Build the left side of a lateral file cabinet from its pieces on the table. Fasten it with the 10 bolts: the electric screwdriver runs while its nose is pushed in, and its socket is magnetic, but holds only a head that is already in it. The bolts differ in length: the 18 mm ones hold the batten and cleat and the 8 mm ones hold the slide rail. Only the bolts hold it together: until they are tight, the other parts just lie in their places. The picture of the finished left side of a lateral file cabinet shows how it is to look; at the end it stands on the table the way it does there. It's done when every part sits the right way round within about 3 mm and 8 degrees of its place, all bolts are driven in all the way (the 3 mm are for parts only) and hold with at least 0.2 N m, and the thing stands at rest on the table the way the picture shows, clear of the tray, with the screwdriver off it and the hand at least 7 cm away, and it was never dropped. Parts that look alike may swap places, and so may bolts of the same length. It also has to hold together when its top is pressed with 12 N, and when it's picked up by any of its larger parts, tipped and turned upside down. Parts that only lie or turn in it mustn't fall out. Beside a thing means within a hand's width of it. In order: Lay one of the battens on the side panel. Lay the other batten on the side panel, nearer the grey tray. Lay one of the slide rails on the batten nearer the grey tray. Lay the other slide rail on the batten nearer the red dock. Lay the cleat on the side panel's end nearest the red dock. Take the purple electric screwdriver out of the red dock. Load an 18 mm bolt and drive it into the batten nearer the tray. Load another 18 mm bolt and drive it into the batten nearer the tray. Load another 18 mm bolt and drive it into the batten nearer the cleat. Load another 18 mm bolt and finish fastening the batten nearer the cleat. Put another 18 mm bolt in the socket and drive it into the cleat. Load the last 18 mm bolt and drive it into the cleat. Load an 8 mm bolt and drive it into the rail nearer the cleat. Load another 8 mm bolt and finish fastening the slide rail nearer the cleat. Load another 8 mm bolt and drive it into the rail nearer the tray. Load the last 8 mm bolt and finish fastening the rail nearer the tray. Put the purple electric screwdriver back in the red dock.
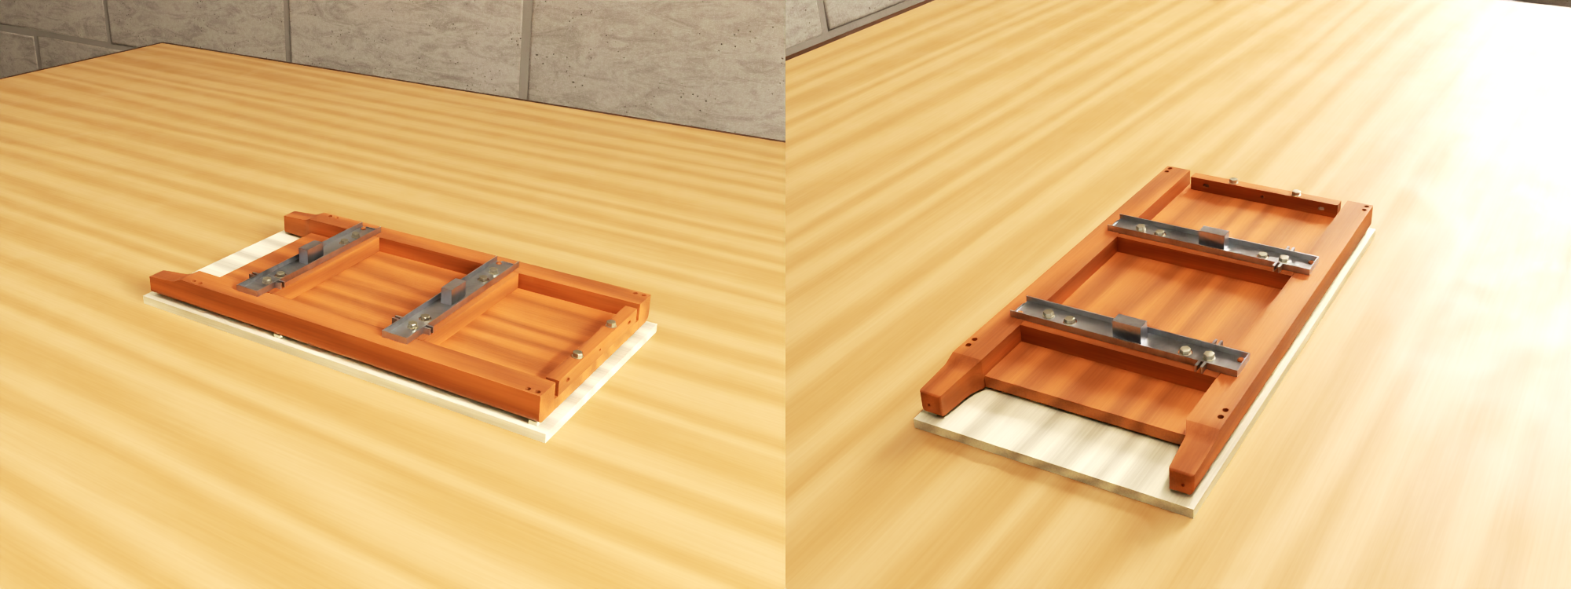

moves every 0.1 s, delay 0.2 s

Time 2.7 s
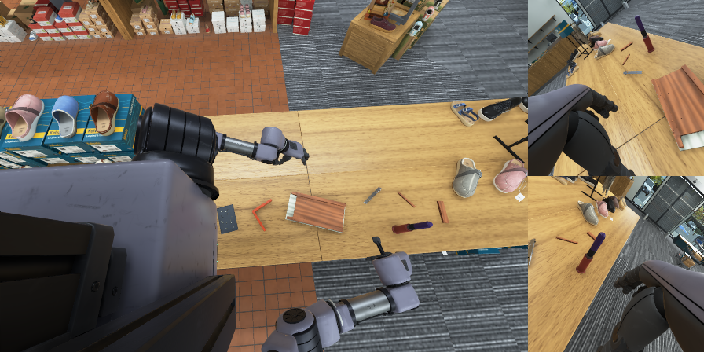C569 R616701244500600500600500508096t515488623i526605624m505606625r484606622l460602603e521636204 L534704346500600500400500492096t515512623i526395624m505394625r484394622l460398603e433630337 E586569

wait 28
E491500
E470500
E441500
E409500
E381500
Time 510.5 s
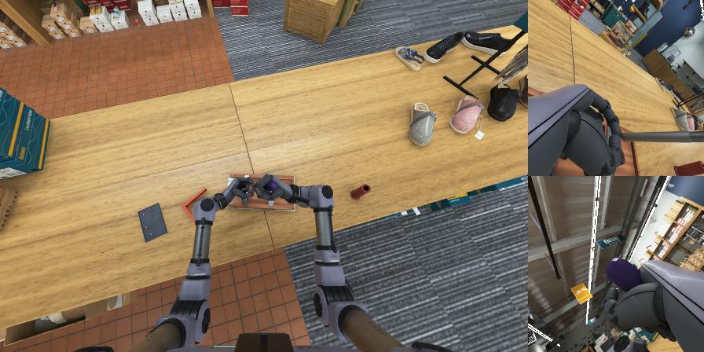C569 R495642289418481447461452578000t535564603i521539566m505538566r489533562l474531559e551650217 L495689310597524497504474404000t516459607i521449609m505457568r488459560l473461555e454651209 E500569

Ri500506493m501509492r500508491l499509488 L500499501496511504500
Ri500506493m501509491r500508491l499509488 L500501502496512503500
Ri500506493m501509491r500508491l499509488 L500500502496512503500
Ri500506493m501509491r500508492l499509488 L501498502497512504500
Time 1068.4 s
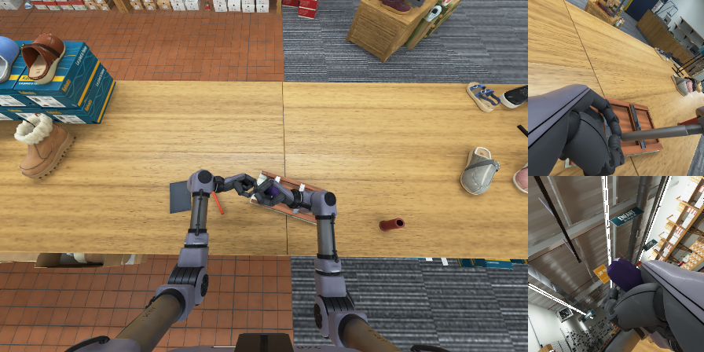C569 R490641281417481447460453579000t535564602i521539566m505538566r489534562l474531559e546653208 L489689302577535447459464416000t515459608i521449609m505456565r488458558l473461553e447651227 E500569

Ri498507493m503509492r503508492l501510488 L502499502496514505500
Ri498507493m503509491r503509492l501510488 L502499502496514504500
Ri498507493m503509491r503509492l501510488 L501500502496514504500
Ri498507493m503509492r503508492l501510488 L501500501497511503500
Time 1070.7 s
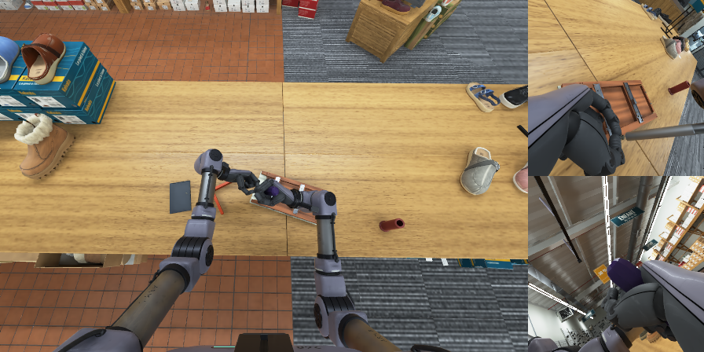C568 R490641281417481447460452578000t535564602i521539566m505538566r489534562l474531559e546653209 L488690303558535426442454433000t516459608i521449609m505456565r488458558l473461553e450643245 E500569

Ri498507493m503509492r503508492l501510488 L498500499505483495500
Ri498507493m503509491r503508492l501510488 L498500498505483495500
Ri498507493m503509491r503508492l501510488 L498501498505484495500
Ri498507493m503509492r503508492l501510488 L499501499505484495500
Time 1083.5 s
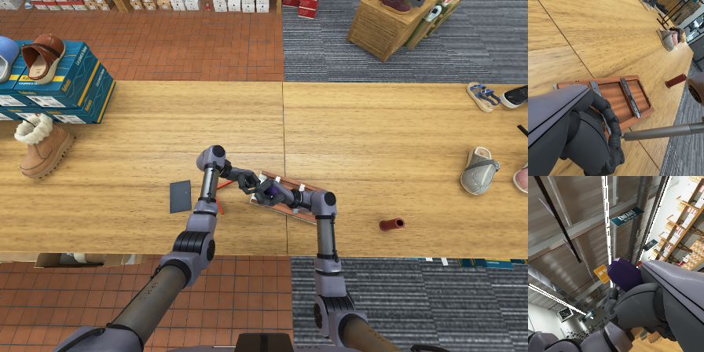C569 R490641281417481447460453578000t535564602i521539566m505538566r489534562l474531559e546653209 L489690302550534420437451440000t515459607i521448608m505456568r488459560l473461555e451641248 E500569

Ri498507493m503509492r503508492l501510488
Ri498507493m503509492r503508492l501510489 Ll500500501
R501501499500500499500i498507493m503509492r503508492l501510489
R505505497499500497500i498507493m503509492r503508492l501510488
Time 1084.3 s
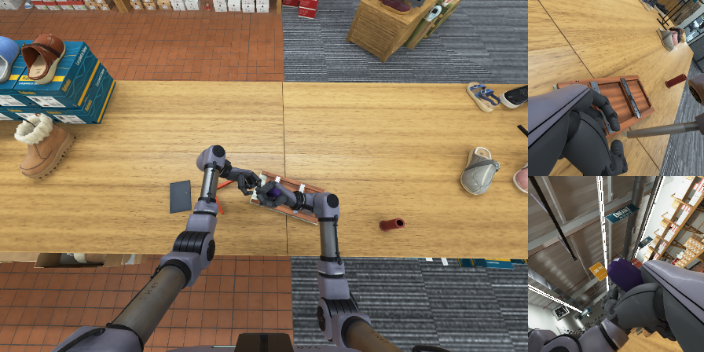C569 R492645281416483448458458581000t535564602i521539566m505538566r489534562l474531559e548654207 L489690302550534420437451440003t515467609i522440609m505456574r489460566l473462560e451641248 E500569

R500529519490502487500i498507493m503509492r503508492l501510488 L493503496500500509500
R499529519491502488500i498507493m503509492r503508492l501510488 L490505493500500512500
R498527517492502491500i498507493m503509492r503508492l501510488 L489505492499500513500
R498522511495501494500i498507493m503509491r503508492l501510488 L492504493499500511500
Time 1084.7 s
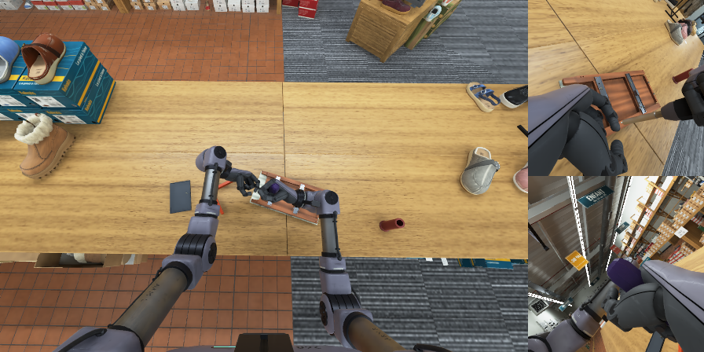C569 R492657288413490452455479587000t535564602i521539566m505538566r489534562l474531559e550654210 L486691301546538420442445440003t515467609i522440609m505456574r489460566l473462560e453642247 E500569

R498515505i498507493m503509491r503508492l501510488 L495503496500501508500
R499508502500500498500i498507493m503509491r503508492l501510488 L498501499500501504500
R500504501i498507493m503509492r503508492l501510488
Ri498507493m503509492r503508492l501509488 L500500500
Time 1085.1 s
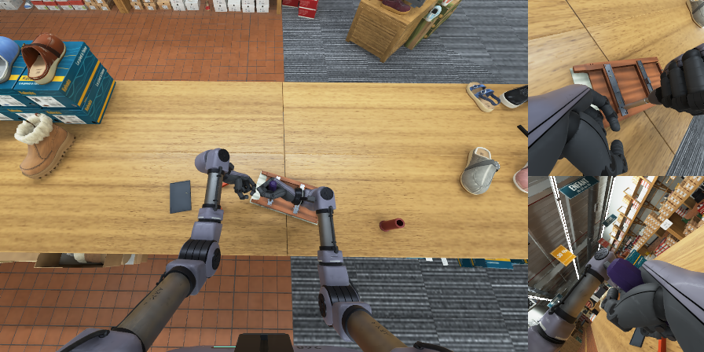C569 R491666292412493454455488588000t535564602i521539566m505538566r489534562l474531559e549653215 L483693298540544420451437440003t515467609i522440609m505456574r489460566l473462560e455643243 E500569

Ri498507493m503509492r503508492l501509488
Ri498507493m503509492r503508492l501509488
Ri498507493m503509491r503508492l501509488
Ri498507493m503509491r503508492l501509488
Ri498507493m503509491r503508492l501509488
Ri498507493m503509492r503508492l501509488
Ri498507493m503509492r503508492l501509488
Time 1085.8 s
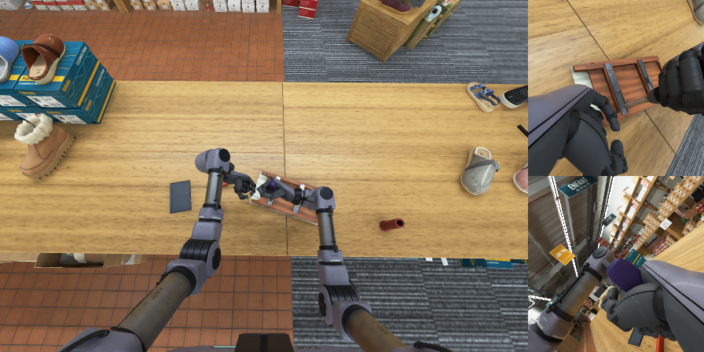C569 R491666292412493454455488588000t535564602i521539566m505538566r489534562l474531559e549653215 L483693298540544420451437440003t515467609i522440609m505456574r489460566l473462560e455643243 E500569

Ri498507493m503509492r503508492l501509488
Ri498507493m503509492r503508492l501509488
Ri498507493m503509491r503508492l501509488
Ri498507493m503509491r503508492l501509487
Ri498507493m503509491r503508492l501509487
Ri498507493m503509492r503508492l501509488
Ri498507493m503509492r503508492l501510488
Ri498507493m503509492r503508492l501510488
Ri498507493m503509492r503508492l501510488
Ri498507493m503509492r503508492l501510488
Ri498507493m503509492r503508492l501510488
Ri498507493m503509492r503508492l501510488
Ri498507493m503509492r503508492l501510488
Ri498507493m503509492r503508492l501510488
Ri498507493m503509492r503508492l501510488
Ri498507493m503509492r503508492l501510488
Ri498507493m503509492r503508492l501510488
Ri498507493m503509492r503508492l501510488
Ri498507493m503509492r503508492l501510488
Ri498507493m503509492r503508492l501510488
Ri498507493m503509492r503508492l501510488
Ri498507493m503509492r503508492l501510488
Ri498507493m503509492r503508492l501510488
R500499501i498507493m503509492r503508492l501510488
Ri498507493m503509492r503508492l501510488
R499499501i498507493m503509491r503508492l501510488
Ri498507493m503509491r503508492l501510488
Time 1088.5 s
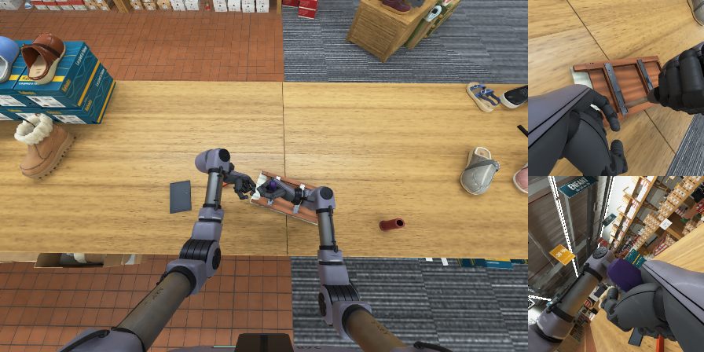C569 R491666293412493454455488588000t535564602i521539566m505538566r489534562l474531559e549653215 L483693298540544420451436440003t515467609i522440609m505456574r489460566l473462560e455643243 E500569

Ri498507493m503509492r503508492l501510488
Ri498507493m503509492r503508492l501510488
Ri498507493m503509492r503508492l501510488
Ri498507493m503509492r503508492l501510488
Ri498507493m503509492r503508492l501510488
Ri498507493m503509492r503508492l501510488
Ri498507493m503509492r503508492l501510488
Ri498507493m503509492r503508492l501510488
Ri498507493m503509492r503508492l501510488
Ri498507493m503509492r503508492l501510488
Ri498507493m503509492r503508492l501510488
Ri498507493m503509492r503508492l501510488
Ri498507493m503509492r503508492l501510488
Ri498507493m503509492r503508492l501510488
Ri498507493m503509492r503508492l501510488
Ri498507493m503509491r503508492l501510488
Ri498507493m503509491r503508492l501510488
Ri498507493m503509492r503508492l501510488
Ri498507493m503509492r503508492l501510488
Ri498507493m503509492r503508492l501510488
Ri498507492m503509492r503508492l501510488
Ri498507492m503509492r503508492l501510488
Ri498507493m503509492r503508492l501510488
Ri498507493m503509492r503508492l501510488
Ri498507493m503509492r503508492l501510488
Ri498507493m503509492r503508492l501510488
Ri498507493m503509492r503508492l501510488
Ri498507493m503509492r503508492l501510488
Ri498507493m503509492r503508492l501510488
Ri498507493m503509492r503508492l501510488
Ri498507493m503509492r503508492l501510488
Ri498507493m503509492r503508492l501510488
R501503501i498507493m503509492r503508492l501510488
R502506502i498507493m503509492r503508492l501510488
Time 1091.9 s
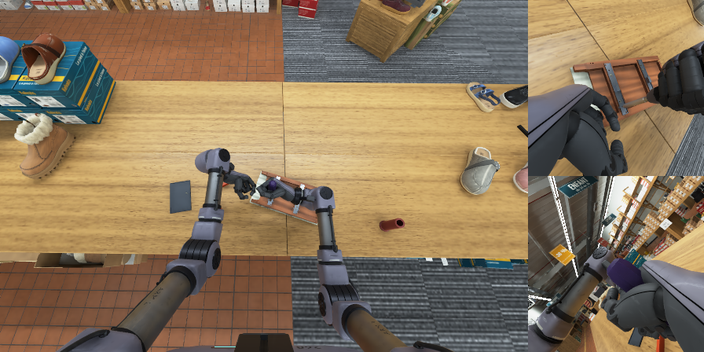C569 R491666293412493454455488588000t535564602i521539566m505538566r489534562l474531559e549653215 L483693298540544420451436440003t515467609i522440609m505456574r489460566l473462560e455643243 E500569

Ri498507493m503509492r503508492l501510488
R500501501i498507493m503509492r503508492l501510488
Ri498507493m503509492r503508492l501510488
Ri498507493m503509492r503508492l501510488
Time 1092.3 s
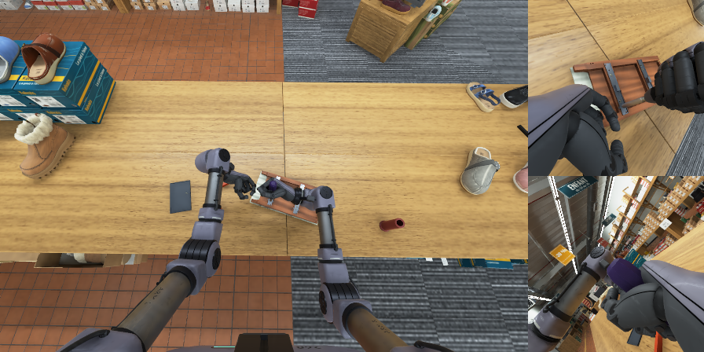C569 R492668293412493454455489588000t535564602i521539566m505538566r489534562l474531559e550653216 L483693298540544420451436440003t515467609i522440609m505456574r489460566l473462560e455643243 E500569

Ri498507493m503509492r503508492l501510488
Ri498507493m503509492r503508492l501510488
Ri498507493m503509492r503508492l501510488
Ri498507493m503509492r503508492l501510488
R500500500i498507493m503509492r503508492l501510488
R500501500i498507493m503509492r503508492l501510489
R500503500i498507493m503509492r503508492l501510489
R500504500i498507493m503509491r503508492l501510488
R500504501i498507493m503509491r503508492l501510488
R500504500i498507493m503509491r503508492l501510488
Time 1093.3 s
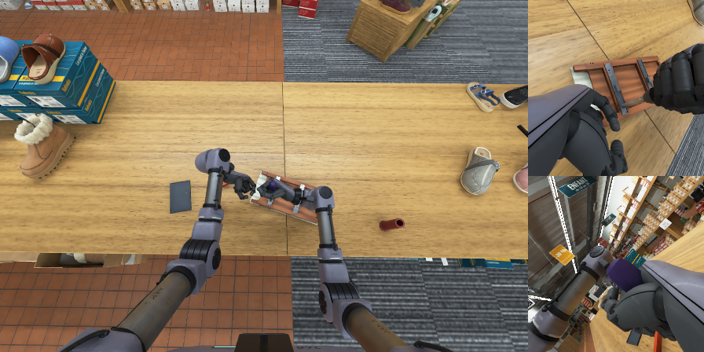C569 R492668293412493454455488588000t535564602i521539566m505538566r489534562l474531559e550653216 L483693298540544420451436440003t515467609i522440609m505456574r489460566l473462560e455643243 E500569

R501504500i498507493m503509492r503508492l501510488
Ri498507493m503509492r503508492l501510488
R501503500i498507493m503509492r503508492l501510488
R501504500i498507493m503509491r503508492l501510488
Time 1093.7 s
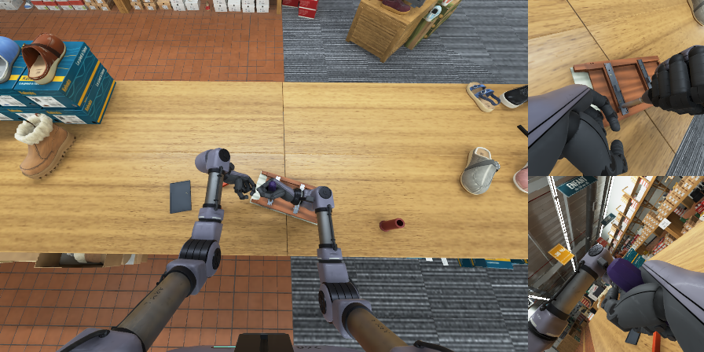C569 R491669293412494454455489588000t535564602i521539566m505538566r489534562l474531559e549653216 L483693298540544420451436440003t515467609i522440609m505456574r489460566l473462560e455643243 E500569

Ri498507493m503509491r503508492l501510488
Ri498507493m503509491r503508492l501510488
Ri498507493m503509492r503508492l501510488
R501504500i498507493m503509492r503508492l501510488
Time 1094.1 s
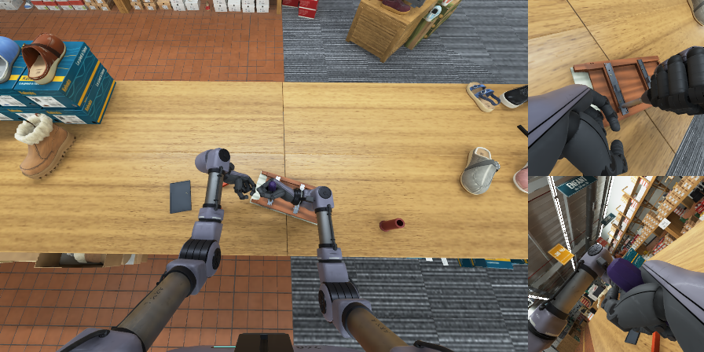C569 R491670293411494454455489588000t535564602i521539566m505538566r489534562l474531559e549653216 L483693298540544420451436440003t515467609i522440609m505456574r489460566l473462560e455643243 E500569

Ri498507493m503509492r503508492l501510488
Ri498507493m503509492r503508492l501510488
R502504500i498507493m503509491r503508492l501510488
Ri498507493m503509491r503508492l501510488
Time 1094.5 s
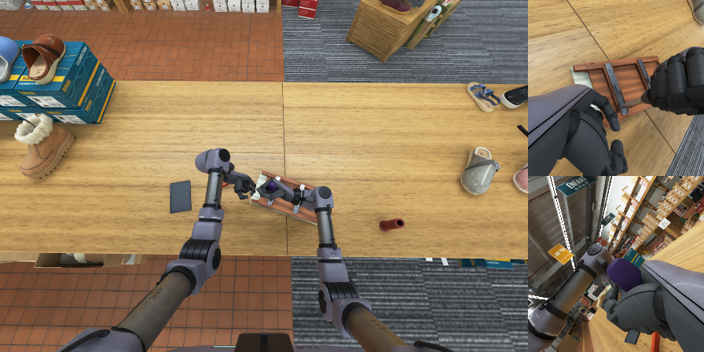C569 R491670293411494454455489588000t535564602i521539566m505538566r489534562l474531559e549653216 L483693298540544420451437440003t515467609i522440609m505456574r489460566l473462560e455643243 E500569

Ri498507493m503509491r503508492l501510488
R501504500i498507493m503509492r503508492l501510488
Ri498507493m503509492r503508492l501510488
Ri498507493m503509492r503508492l501510488
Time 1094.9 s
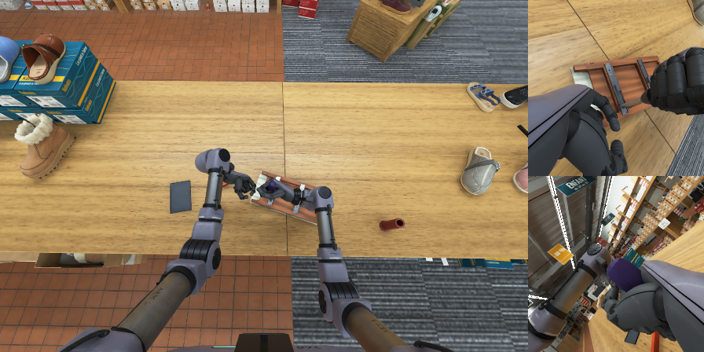C569 R491670293411494454455489589000t535564602i521539566m505538566r489534562l474531559e549653217 L483693298540544420451436440003t515467609i522440609m505456574r489460566l473462560e455643243 E500569

R502504500i498507493m503509492r503508492l501510488
Ri498507493m503509492r503508492l501510488
Ri498507493m503509491r503508492l501510487
R501504500i498507493m503509491r503508492l501509487
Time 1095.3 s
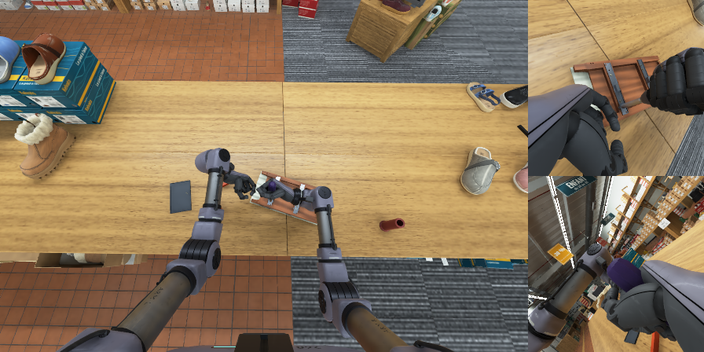C569 R491670293411494454455489589000t535564602i521539566m505538566r489534562l474531559e549653217 L483693298540544420451436440003t515467609i522440609m505456574r489460566l473462560e455643243 E500569

Ri498507493m503509491r503508492l501510487
R502504500i498507493m503509492r503508492l501510488
R502504500i498507493m503509492r503508492l501510488
Ri498507493m503509492r503508492l501510488
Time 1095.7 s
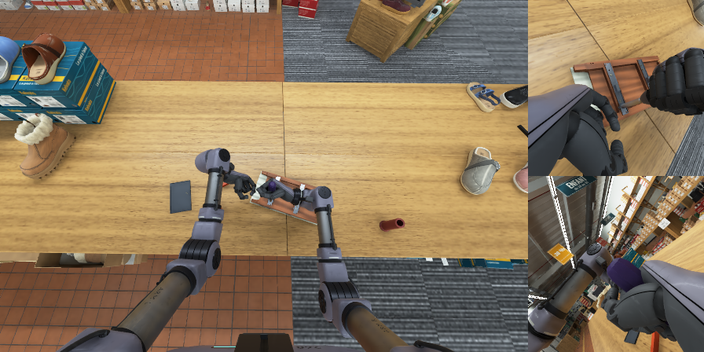C569 R491670293411494454455489589000t535564602i521539566m505538566r489534562l474531559e549653217 L483693298540544420451436440003t515467609i522440609m505456574r489460566l473462560e455643243 E500569

Ri498507493m503509492r503508492l501510488
Ri498507493m503509492r503509492l501510488
Ri498507493m503509492r503508492l501510488
R502505500i498507493m503509492r503508492l501510488
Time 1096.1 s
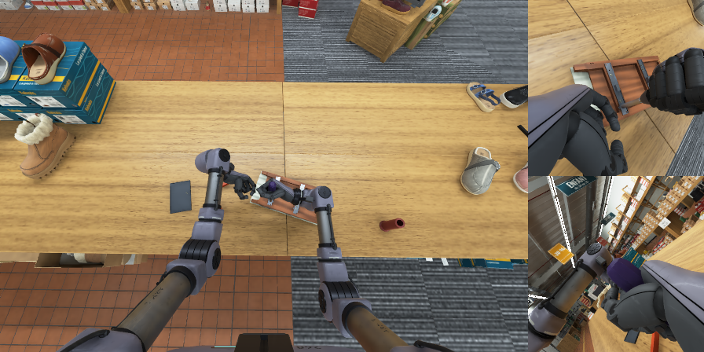C569 R491670293412494454454489588000t535564602i521539566m505538566r489534562l474531559e549653217 L483693298540544420451436440003t515467609i522440609m505456574r489460566l473462560e455643243 E500569

Ri498507493m503509492r503508492l501510488
Ri498507493m503509492r503508492l501510488
Ri498507493m503509492r503508492l501510488
R502504500i498507493m503509492r503509492l501510488
Ri498507493m503509492r503509492l501510488
Ri498507493m503509492r503508492l501510488
Ri498507493m503509492r503508492l501510488
Ri498507493m503509492r503508492l501510488
Ri498507493m503509492r503508492l501510488
Ri498507493m503509492r503508492l501510488
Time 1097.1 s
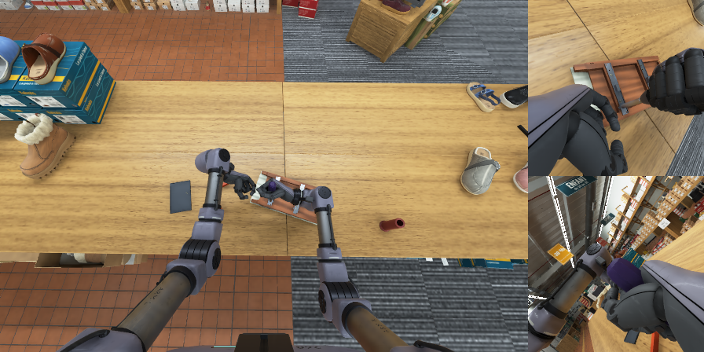C569 R491670293411494454455489589000t535564602i521539566m505538566r489534562l474531559e549653217 L483693298540544420451436440003t515467609i522440609m505456574r489460566l473462560e455643243 E500569

Ri498507493m503509492r503508492l501510488
Ri498507493m503509492r503508492l501510488
Ri498507493m503509492r503508492l501510488
Ri498507493m503509492r503508492l501510488
Ri498507493m503509492r503508492l501510488
Ri498507493m503509492r503509492l501510488
Ri498507493m503509492r503509492l501510488
Ri498507493m503509492r503508492l501510488
Ri498507493m503509492r503508492l501510488
Ri498507493m503509492r503508492l501510488
Ri498507493m503509492r503508492l501510488
Ri498507493m503509492r503508492l501510488
Ri498507493m503509492r503508492l501510488
Ri498507493m503509492r503508492l501510488
Ri498507493m503509492r503508492l501510488
Ri498507493m503509492r503508492l501510488
Ri498507493m503509492r503508492l501510488
Ri498507493m503509492r503508492l501510488
Ri498507493m503509492r503508492l501510488
Ri498507493m503509492r503508492l501510488
Ri498507493m503509492r503508492l501510488
Ri498507493m503509492r503508492l501510488
Ri498507493m503509492r503508492l501510488
Ri498507494m503509492r503508492l501510488
Ri498507494m503509492r503508492l501510488
Ri498507493m503509492r503508492l501510488
Ri498507493m503509492r503508492l501510488
Ri498507493m503509492r503508492l501510488
Ri498507493m503509492r503508492l501510488
Ri498507493m503509492r503508492l501510488
Ri498507493m503509492r503508492l501510488 L499500501t500498499i500501500
R502501500i498507493m503509492r503508492l501510488 L490498506
R502499499501500501500i498507493m503509492r503508492l501510488 L479496511501498501500t501496498i500503498m500500497r500500498l500500498
R506498496503500503500i498507493m503509492r503508492l501510488 L469495512503486502500i500503499r500500497l500500497
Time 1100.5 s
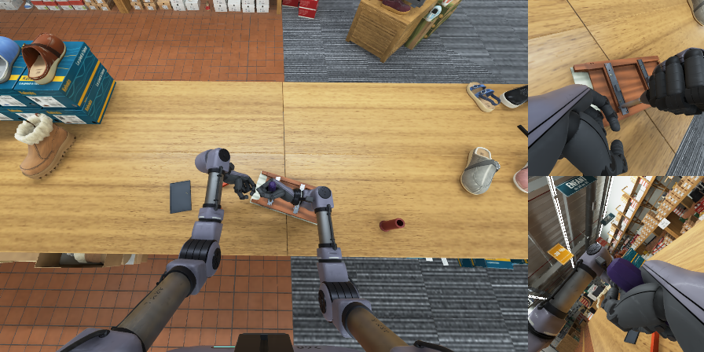C569 R491670293411494454455489589000t535564602i521539566m505538566r489534562l474531559e549653217 L483693298540544420451436440003t515467609i522441609m505456574r489460566l473462560e455643244 E500569

R510499492506500506500i498507493m503509492r503508492l501510488 L463496508506474503500t500497499m500500497r500500497
R513501488508500508500i498507493m503509492r503508492l501510488 L462498503507469505500m500500497r500500497l500500498
R515502488508499508500i498507493m503509492r503508492l501510488 L465499502506468506500t500498500i500501500m500500497r500500497l500500498
R515503488508499509500i498507493m503509492r503508492l501510488 L467499501506467506500t500502502i500499502m500500504r500500504l500500503
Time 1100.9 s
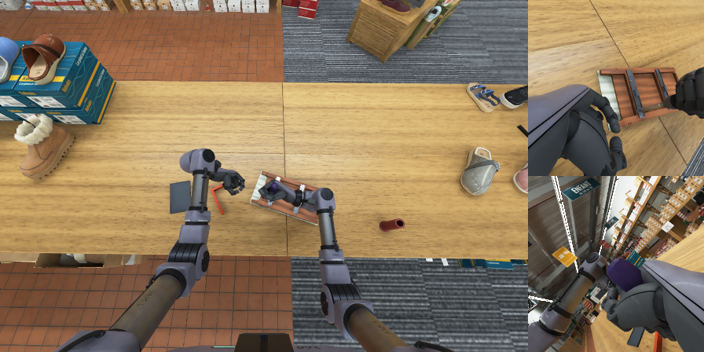C568 R493669291412491454456484588000t535564602i521539566m505538566r489534562l474531559e551653215 L471691303553549431466438429000t516463607i522444608m505456571r489460563l473462557e445646239 E500569

R514503488508500509500i498507493m503509492r503508492l501510488 L467500499505467506500i500499501
R513503488508500508500i498507493m503509492r503508492l501510488 L468501497504467507500i500499501r500500504
R512503491507500507500i498507493m503509492r503508492l501510488 L470501497503467508500
R510502493506500506500i498507493m503509492r503508492l501510488 L472501497502466509500
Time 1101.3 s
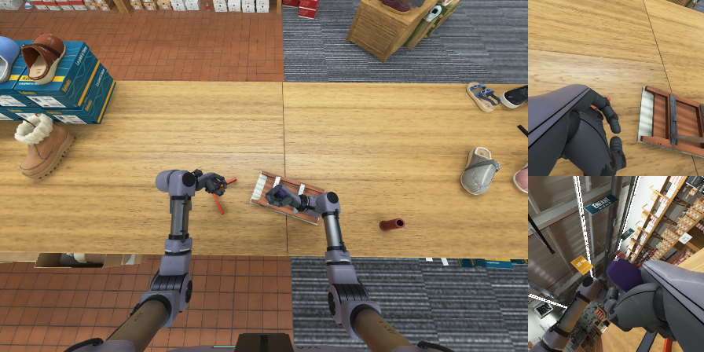C569 R499669286413486452458468585000t535564602i521539566m505538566r489534562l474531559e556653215 L457691305573560467510444418000t516463608i522443610m505457573r489460565l473463559e435652219 E500569

R508501495504500504500i498507493m503509492r503508492l501510488 L473502496501467509500
R505497498i498507493m503509492r503508492l501510488 L474503496500467509500
R502493499i498507493m503509492r503508492l501510488 L475504496499467509500
R501489500502500500500i498507493m503509492r503508492l501510488 L476504496498467509500
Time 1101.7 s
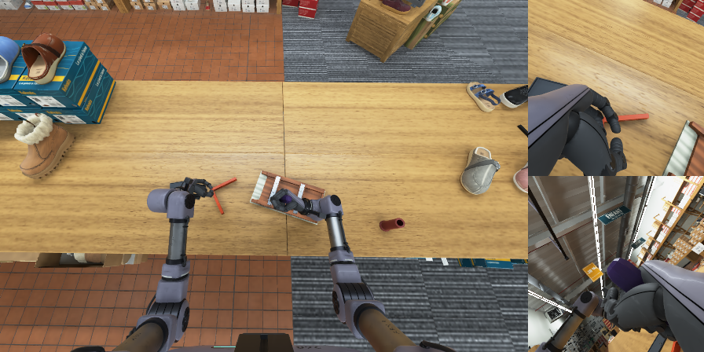C569 R501668284414482452462459583000t535564602i521539566m505538566r489534562l474531559e557652217 L442690306571570506554450432000t516464609i522443610m505456574r489460566l473462560e434653205 E500569

R499485500i498507493m503509492r503508492l501510488 L476505496497467509500
R493478499i498507493m503509491r503508492l501510488 L477505496495467508500
R485473498502499500500i498507493m503509491r503508492l501510488 L477505496494466508500
R477470497503498501500i498507493m503509491r503508492l501510488 L477505496493467507500
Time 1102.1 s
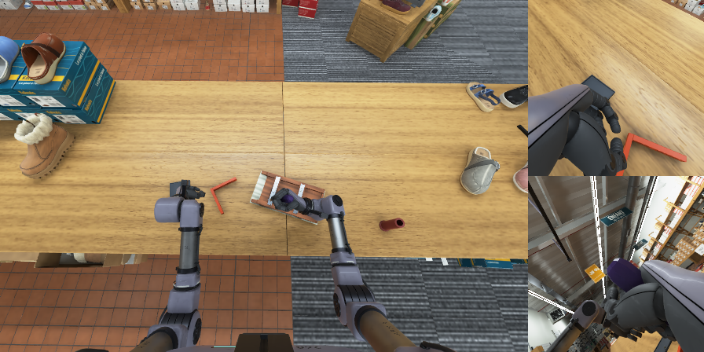C569 R502664283415481451462458582000t535564602i521539566m505538566r489534562l474531559e557652215 L430692305552579534585458468000t516464609i522443610m505456574r489460566l473462560e443653200 E500569

R471469497503498502500i498507493m503509492r503508492l501510488 L477505497493467506500
R475477497503499502500i498507493m503509492r503508492l501510488 L478505497492467506500
R483486497503499501500i498507493m503509492r503508492l501510488 L479505496491467505500
R492493498i498507493m503509492r503508492l501510488 L480505496490466503500
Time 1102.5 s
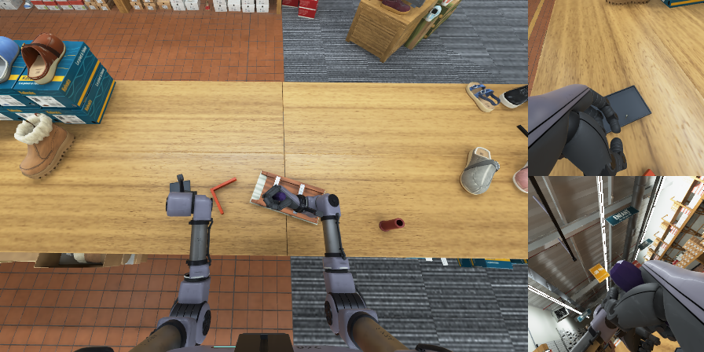C569 R494653281416482448460455580000t535564602i521539566m505538566r489534562l474531559e551654210 L420695303523586546592466518000t516464609i522443610m505456574r489460566l473462560e450654205 E500569

R496497499i498507493m503509492r503508492l501510488 L479506496490466502500
R498499500501500500500i498507493m503509492r503508492l501510488 L479506496490466501500
Ri498507493m503509492r503508492l501510488 L480507495490467499500
Ri498507493m503509492r503508492l501510488 L480508493490468498500
